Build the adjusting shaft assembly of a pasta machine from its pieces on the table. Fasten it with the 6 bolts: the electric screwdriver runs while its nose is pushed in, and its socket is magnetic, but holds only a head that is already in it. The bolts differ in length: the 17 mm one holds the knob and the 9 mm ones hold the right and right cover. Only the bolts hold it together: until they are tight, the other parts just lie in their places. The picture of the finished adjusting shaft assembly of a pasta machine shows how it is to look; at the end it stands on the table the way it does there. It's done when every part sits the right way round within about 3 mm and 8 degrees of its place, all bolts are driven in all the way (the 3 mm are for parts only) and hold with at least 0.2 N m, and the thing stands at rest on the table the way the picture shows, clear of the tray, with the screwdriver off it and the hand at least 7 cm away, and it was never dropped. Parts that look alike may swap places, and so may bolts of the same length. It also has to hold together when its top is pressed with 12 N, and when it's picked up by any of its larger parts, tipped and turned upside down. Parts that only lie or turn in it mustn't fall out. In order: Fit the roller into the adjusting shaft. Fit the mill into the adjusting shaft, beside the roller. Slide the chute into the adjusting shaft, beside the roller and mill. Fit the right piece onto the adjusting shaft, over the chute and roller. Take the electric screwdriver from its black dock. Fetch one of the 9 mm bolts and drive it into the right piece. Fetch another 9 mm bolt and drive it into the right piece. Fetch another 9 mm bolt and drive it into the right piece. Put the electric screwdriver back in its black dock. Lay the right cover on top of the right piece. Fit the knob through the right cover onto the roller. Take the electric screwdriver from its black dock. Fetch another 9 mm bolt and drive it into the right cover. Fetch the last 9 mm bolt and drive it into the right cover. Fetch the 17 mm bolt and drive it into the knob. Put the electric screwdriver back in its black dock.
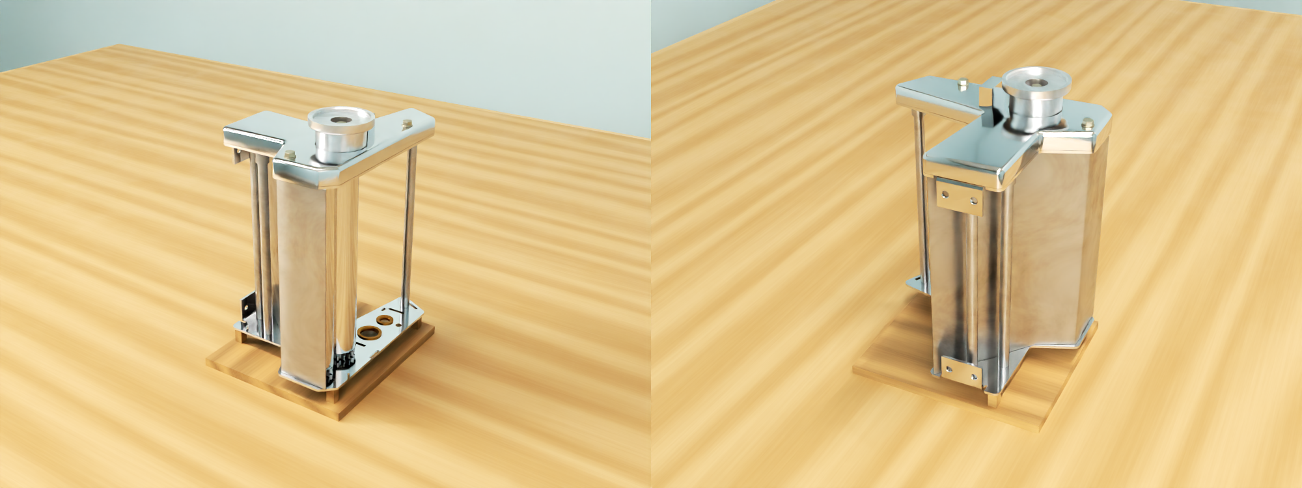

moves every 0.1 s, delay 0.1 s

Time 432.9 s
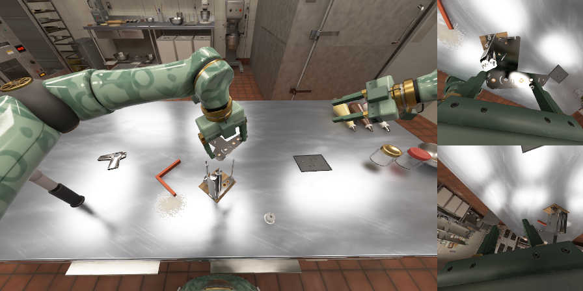C546 R595568350445566550482549415051e634539251 L507580322518598506587481545099e425534303 E500546

L489518494494494513500
L492531496496496509500
R500500500 L496536498498498505500
L498533499500499502500
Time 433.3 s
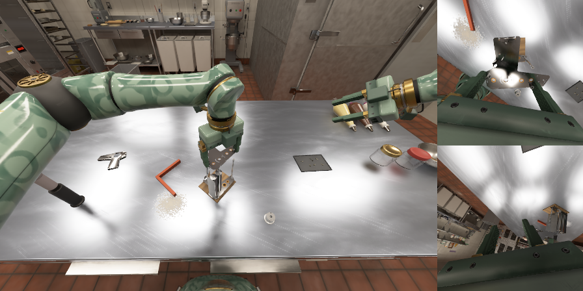C546 R595568350445566550482549415051e634539251 L503591320501600499585499553099e431533304 E500546

L500521498
hold
L500500499
hold
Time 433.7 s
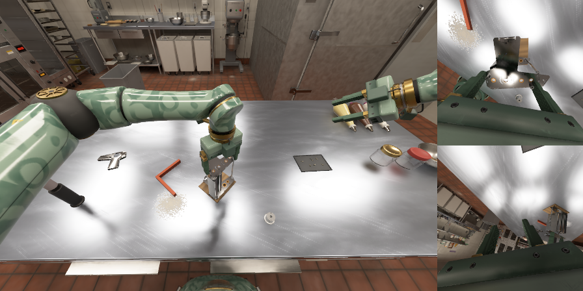C546 R595568350445566550482549415051e634539251 L503598320500600500585500553099e432538304 E500546

hold
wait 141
L494499494
L487498486
L480498479
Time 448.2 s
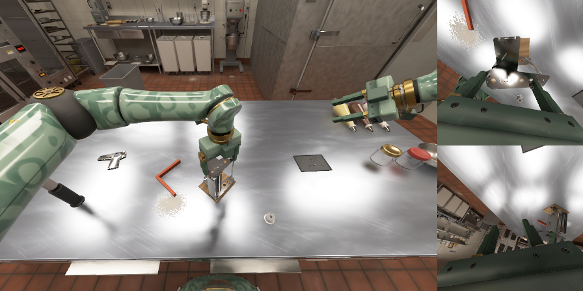C546 R595568350445566550482549415051e634539251 L501598318500600500585500553099e431538304 E500546

L476499475
L475500474
L476500474
L477500475
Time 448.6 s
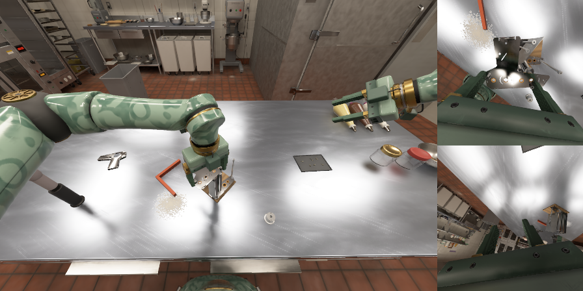C546 R595568350445566550482549415051e634539251 L491598308501600500585499553099e420538302 E500546

L477500476
L484505484
L493511493
L499514499
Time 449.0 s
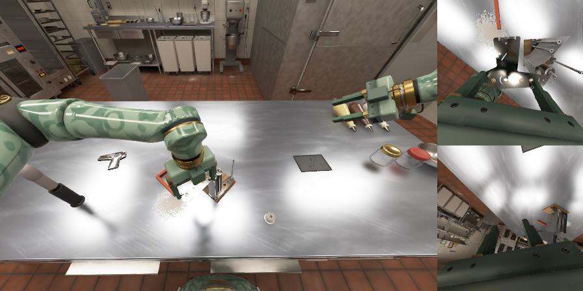C546 R595568350445566550482549415051e634539251 L484599300500600500585500553099e412539299 E500546

L500514500
L500510500
L500505500
R500499499 L501502499
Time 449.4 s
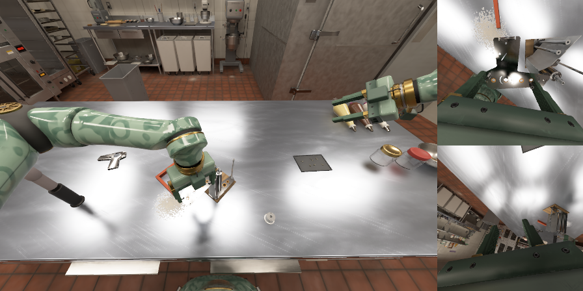C546 R595568350445566550482549415051e634539251 L484605300500600500585500553099e412543299 E500546

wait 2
L500499500
hold
L500500501
hold
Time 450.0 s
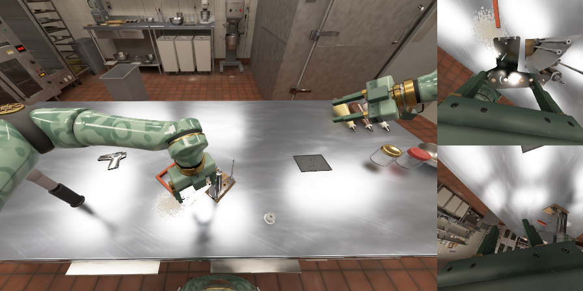C546 R595568350445566550482549415051e634539251 L484605300500600500585500553099e412543299 E500546

L500499500
L500493500
L500486500
L500483499
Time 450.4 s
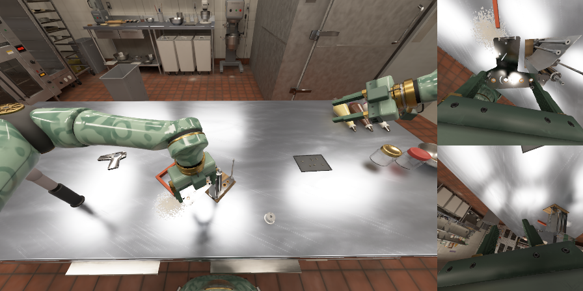C546 R595568350445566550482549415051e634539251 L484604301500600500585500553099e412543299 E500546

L500483499
L500488500
hold
hold
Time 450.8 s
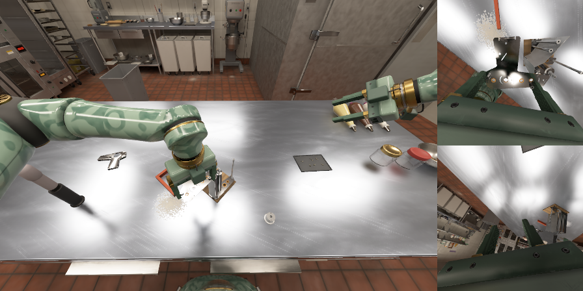C546 R595568350445566550482549415051e634539251 L484598301500600500585500553099e412539299 E500546

hold
L500499499
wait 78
L502499503
L508499509
L515499516
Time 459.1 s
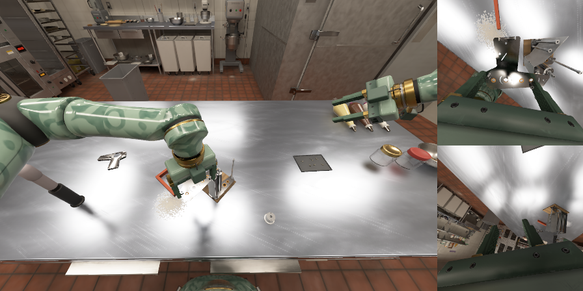C546 R595568350445566550482549415051e634539251 L484598301500600500585500553099e412539299 E500546

L522499522
L526499526
L528499527
L526499525
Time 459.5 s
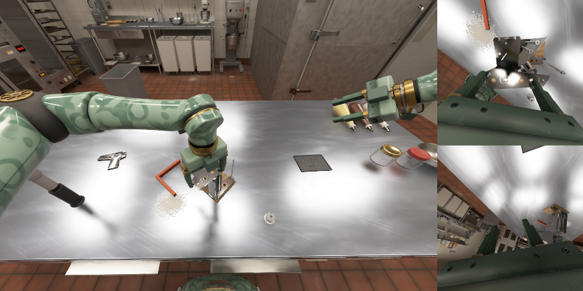C546 R595568350445567550482549415051e634539251 L493598310500600499585501553099e421538302 E500546

L521498520
L514498514
L507499506
hold
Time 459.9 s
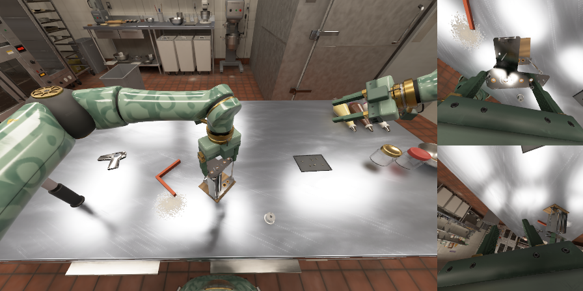C546 R595568350445567550482549415051e634539251 L501597318500600499585500553099e431538304 E500546

hold
hold
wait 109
L500501501
L500503502501500500500
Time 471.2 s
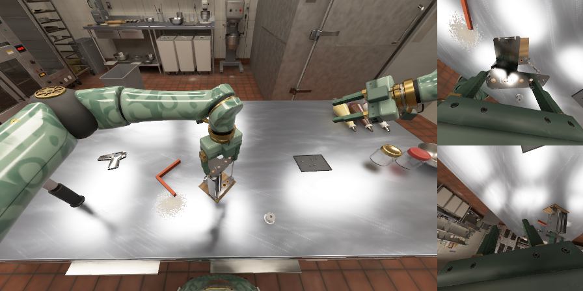C546 R595568350445566550482549415051e634539251 L503598319500600500585500553099e432538304 E500546

L500504502
L500505501
L500504500
L500503500
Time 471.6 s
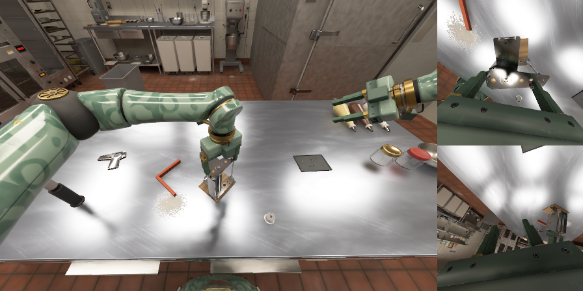C546 R595568350445566550482549415051e634539251 L503600320500600500585500553099e432539304 E500546

L501502500501500502500
L501501500503500503500
L500500499504500504500
L498500499503500504500
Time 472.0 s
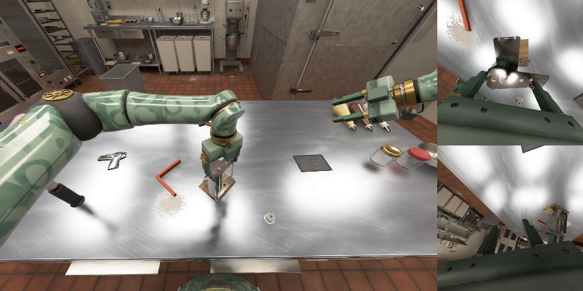C546 R595568350445566550482549415051e634539251 L503601320498600502585501553099e433539304 E500546

L499501499503500503500
L501502499503500503500
hold
L500499499501500501500
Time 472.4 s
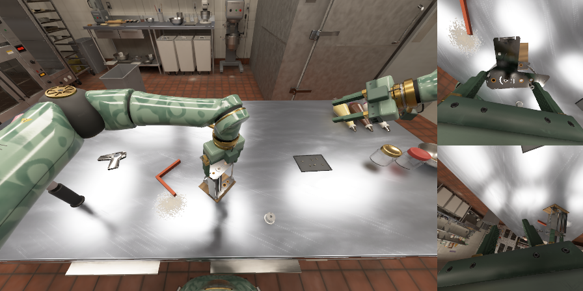C546 R595568350445566550482549415051e634539251 L503602320493600507585502553099e436538304 E500546

hold
hold
hold
hold
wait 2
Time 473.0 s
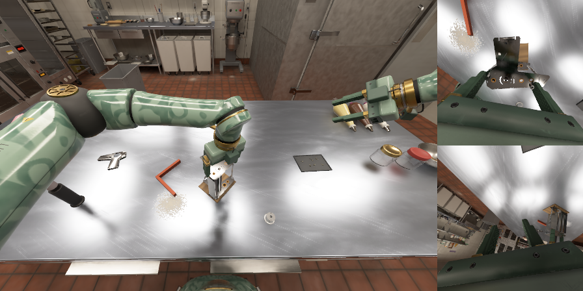C546 R595568350445566550482549415051e634539251 L503602320492599508585503553099e436537304 E500546

hold
L500500499501500501500
L500502499502500502500
L501503499502500503500
L501503499
L500502499
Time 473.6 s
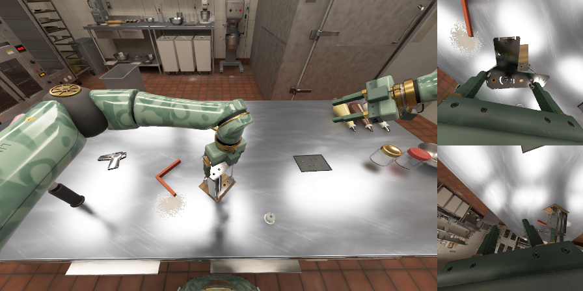C546 R595568350445566550482549415051e634539251 L503603320490599509584504553099e438537304 E500546

L500502500
L499502500
L498502500
hold
L498502501
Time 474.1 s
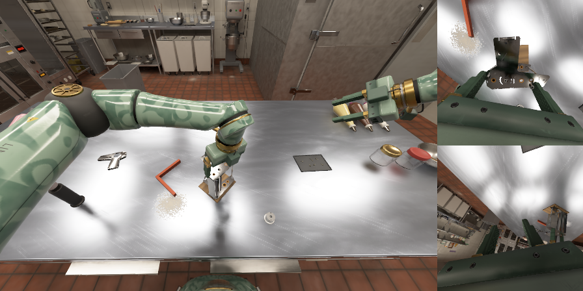C546 R595568350445566550482549415051e634539251 L503603320489599510584504553099e438537304 E500546

hold
L498502501
hold
hold
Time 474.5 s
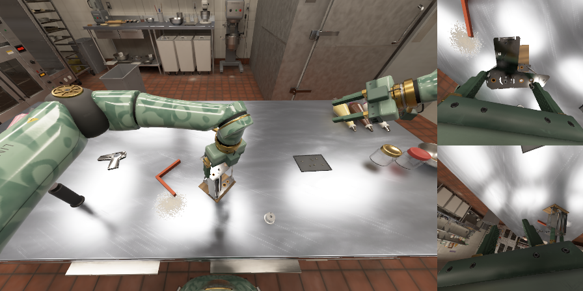C546 R595568350445566550482549415051e634539251 L503603320489599509584504553099e438537304 E500546

L499500501499500499500
L499500501497500496500
L499499501495500494500
L499499500495500493500
L500500500496500494500
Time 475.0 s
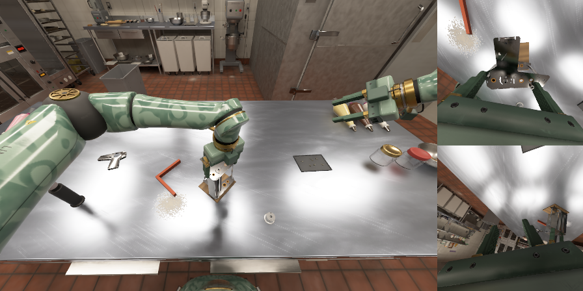C546 R595568350445566550482549415051e634539251 L503604320495600505585502553099e435539304 E500546

L500501499
L500502499499500499500
L500502499
L500501499
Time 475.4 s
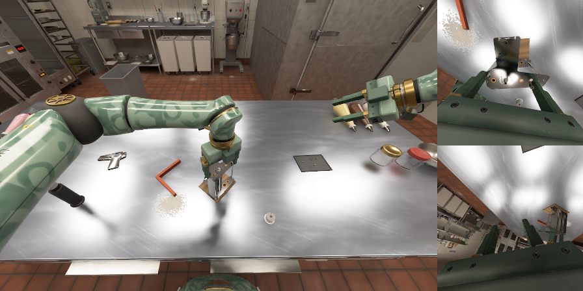C546 R595568350445566550482549415051e634539251 L503604320500600501585500553099e432542304 E500546

hold
hold
hold
hold
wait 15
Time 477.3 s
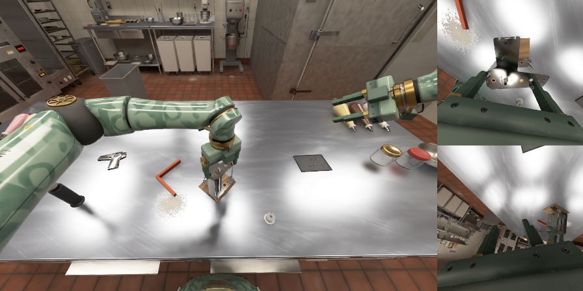C546 R595568350445566550482549415051e634539251 L503605320500600500585500553099e432542304 E500546

hold
hold
hold
hold
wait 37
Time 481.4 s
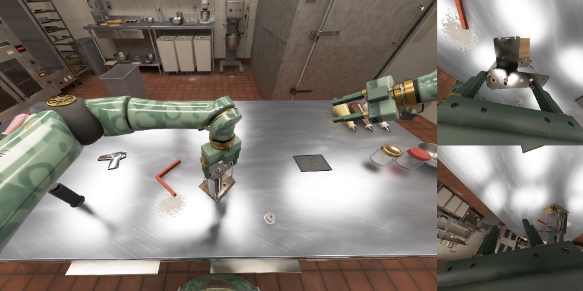C546 R595568350445566550482549415051e634539251 L503605320500600500585500553099e432542304 E500546

hold
hold
hold
hold
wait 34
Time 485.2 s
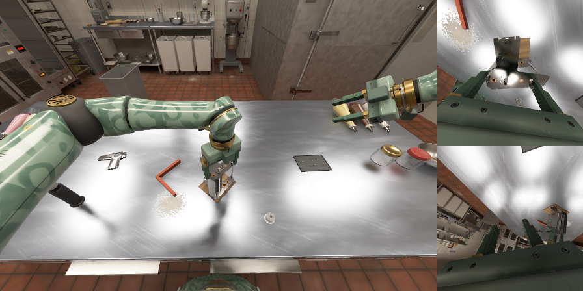C546 R595568350445566550482549415051e634539251 L503605320500600500585500553099e432542304 E500546

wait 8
L500499500501499499500
L500500502501496496500
L500500502501496496500
L501499502
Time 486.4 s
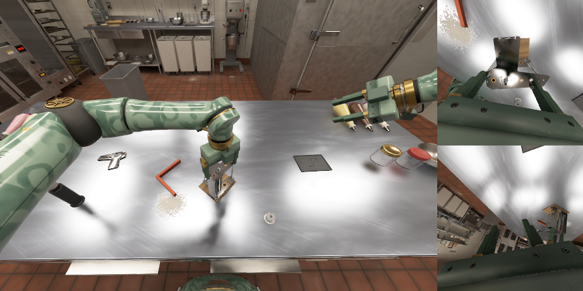C546 R595568350445566550482549415051e634539251 L503605320503600501583497556099e431543304 E500546

L501498502
L501496502
L501495501501504499500
L500495500501509499500
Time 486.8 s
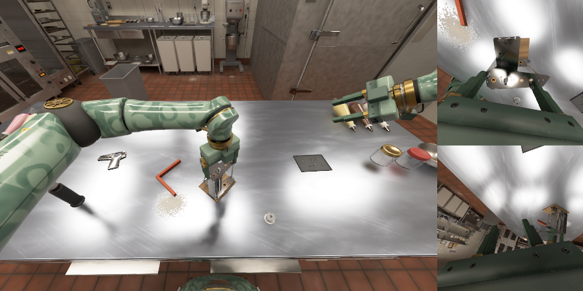C546 R595568350445566550482549415051e634539251 L503604320504600501583497556099e430543304 E500546

L499499499501510499500
L499502499
L499503499
hold
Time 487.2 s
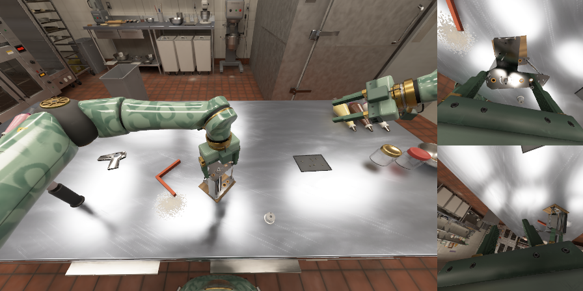C546 R595568350445566550482549415051e634539251 L503604320505600501588495547099e429543304 E500546

L499501500
hold
hold
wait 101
L500501500
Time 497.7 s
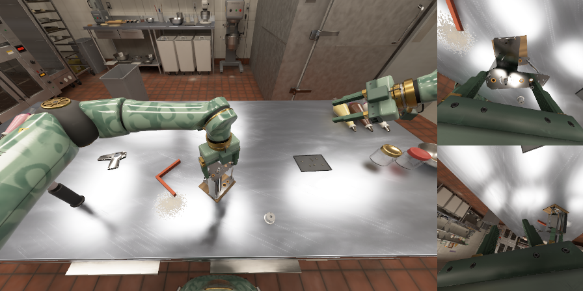C546 R595568350445566550482549415051e634539251 L503605320505600501588495547099e429543304 E500546

L501501501500499500500
L502501501
L502500501
L501498501
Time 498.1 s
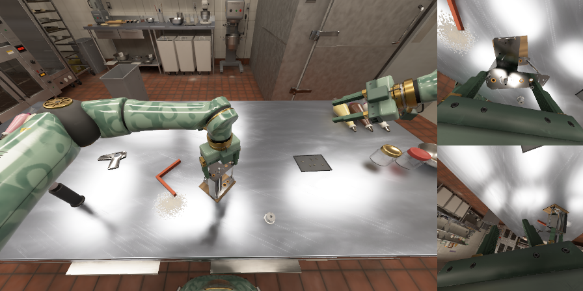C546 R595568350445566550482549415051e634539251 L503605320504600500588496548099e430543304 E500546

L501496501
L500496500501498499500
L499497500
L499500499501499500500
